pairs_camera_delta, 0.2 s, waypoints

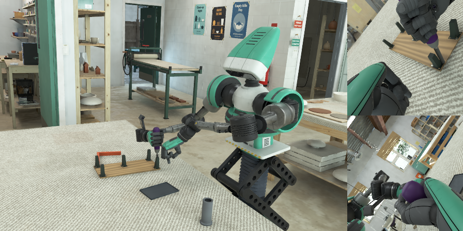R -26 95 1612, 96 -6 -28, -27 13 -95, 0, tips 35 63 103, 19 35 71, 5 36 68, -10 33 62, -22 32 59. L -21 220 1538, -5 97 25, 100 5 -1, 0, tips 21 -44 81, 17 -48 125, 6 -43 74, -10 -40 66, -22 -39 60. Base. Camera 686, 5 -97 -25

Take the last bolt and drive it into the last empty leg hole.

R: position x=-1 y=-1 z=+1 rotation rx=+0.0 ry=+0.1 rz=-0.1 thumb thumb_x=-1 thumb_y=+2 thumb_z=-1 index index_x=+2 index_y=+10 index_z=-16 middle middle_x=+1 middle_y=+9 middle_z=-11 ring ring_x=-1 ring_y=+11 ring_z=-7 little little_x=+0 little_y=+9 little_z=-11 | L: position x=-1 y=+1 z=+0 rotation rx=+0.0 ry=+0.0 rz=-0.1 thumb thumb_x=+0 thumb_y=+0 thumb_z=+0 index index_x=+0 index_y=-1 index_z=+0 middle middle_x=+0 middle_y=+0 middle_z=+0 ring ring_x=+0 ring_y=+0 ring_z=+0
